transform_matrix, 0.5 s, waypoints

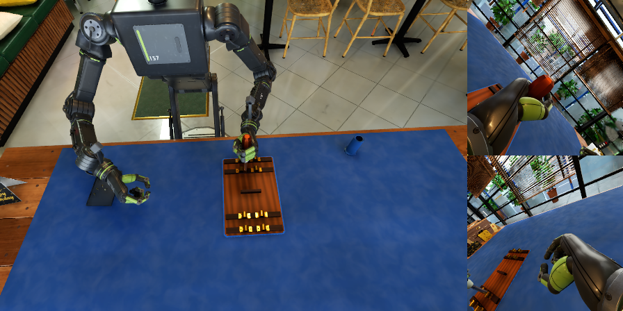R 538 -50 125, -8 90 -43, 100 9 0, 1, tips 18 35 106, 18 60 108, 6 43 74, -10 41 66, -21 40 59. L 460 219 184, 64 -77 5, -76 -64 -11, 0, tips 35 -64 102, 20 -37 68, 5 -36 68, -9 -32 64, -22 -30 62. Base. Camera 860 225 824, -53 0 -85, 4 100 -2
right matrix: -0.035 0.996 -0.078 0.538 0.427 0.085 0.900 -0.050 0.904 -0.002 -0.428 0.125; gripper: 0.001; thumb: 0.018 0.035 0.106; index: 0.018 0.060 0.108; middle: 0.006 0.043 0.074; ring: -0.010 0.041 0.066; little: -0.021 0.040 0.059
left matrix: -0.111 -0.760 0.640 0.460 -0.034 -0.641 -0.767 0.219 0.993 -0.107 0.045 0.184; gripper: 0.000; thumb: 0.035 -0.064 0.102; index: 0.020 -0.037 0.068; middle: 0.005 -0.036 0.068; ring: -0.009 -0.032 0.064; little: -0.022 -0.030 0.062
base: 0.000 0.000 0.000

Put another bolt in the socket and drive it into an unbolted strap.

right index: 0.018 0.059 0.108
left matrix: -0.106 -0.761 0.640 0.459 -0.039 -0.640 -0.767 0.217 0.994 -0.107 0.038 0.183; thumb: 0.035 -0.066 0.102; index: 0.021 -0.047 0.057; middle: 0.005 -0.046 0.057; ring: -0.010 -0.043 0.052; little: -0.022 -0.041 0.046
